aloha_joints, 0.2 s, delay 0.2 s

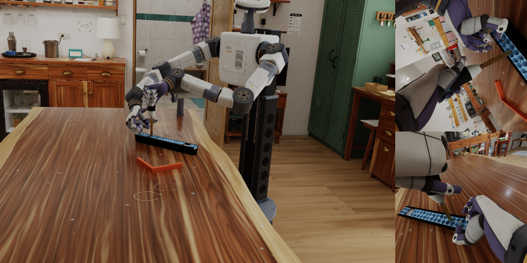R joints 65 16 -80 48 117 -34 -1, 695 20 58, -23 67 -70, 95 33 0, 21, tips 17 22 106, 17 72 108, 6 43 74, -10 40 66, -22 39 59. L joints 53 11 -57 84 -12 -76 -16, 718 92 188, 58 72 -39, -74 66 12, 0, tips 66 -96 78, 21 -33 82, 6 -28 69, -11 -26 62, -27 -28 57. Torso joints 665. Base. Camera 1687 1488 574, -64 -72 -28, -76 65 5
[0.927, 0.192, -0.988, 1.468, -0.202, -1.326, -0.278, 0.00, 0.066, -0.096, 0.078, 0.021, -0.033, 0.082, 0.006, -0.028, 0.069, -0.011, -0.026, 0.062, -0.027, -0.028, 0.057, 1.132, 0.288, -1.393, 0.844, 2.049, -0.597, -0.023, 0.22, 0.017, 0.022, 0.106, 0.017, 0.072, 0.108, 0.006, 0.043, 0.074, -0.010, 0.040, 0.066, -0.022, 0.039, 0.059, 0.665, 0.000, 0.000, 0.000]

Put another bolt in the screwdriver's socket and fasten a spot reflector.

[0.920, 0.197, -0.987, 1.478, -0.204, -1.329, -0.276, 0.00, 0.065, -0.095, 0.080, 0.021, -0.033, 0.078, 0.005, -0.031, 0.063, -0.011, -0.029, 0.058, -0.026, -0.029, 0.056, 1.132, 0.288, -1.394, 0.845, 2.048, -0.596, -0.022, 0.22, 0.017, 0.021, 0.106, 0.016, 0.072, 0.108, 0.006, 0.044, 0.074, -0.010, 0.040, 0.066, -0.021, 0.039, 0.059, 0.665, 0.000, 0.000, 0.000]
